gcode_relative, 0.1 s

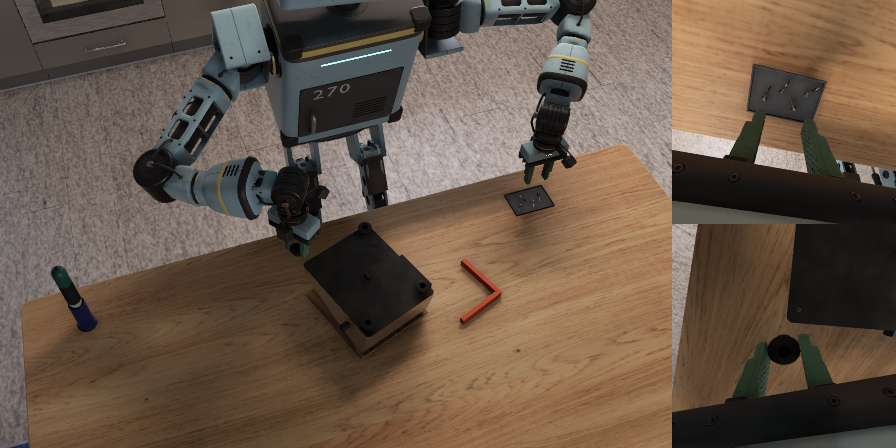R 417 -239 949, 1 0 -100, 80 61 0, 32. L 331 434 860, 0 0 -100, 0 -100 0, 40. Base. Camera 1402 -428 2300, -59 17 -79, 31 95 -2

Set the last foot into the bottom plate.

T1 G91 G1 X1.7 Y7.0 Z-0.2 A-0.1 B0.0 C0.6 S0.0
